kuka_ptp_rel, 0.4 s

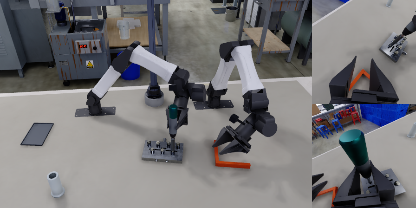R joints 65 38 74 59 155 -99, 411 39 171, 85 -33 -42, -36 -93 -1, 31. L joints -8 20 107 36 42 111, 481 201 110, 29 -71 -64, -93 -37 -2, 40. Camera 1211 -80 847, -81 6 -58, 8 100 -1

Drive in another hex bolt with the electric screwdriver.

R: PTP_REL {A1 0.04, A2 0.13, A3 0.13, A4 -0.20, A5 0.06, A6 -0.10}
R: GRIP(20.9)
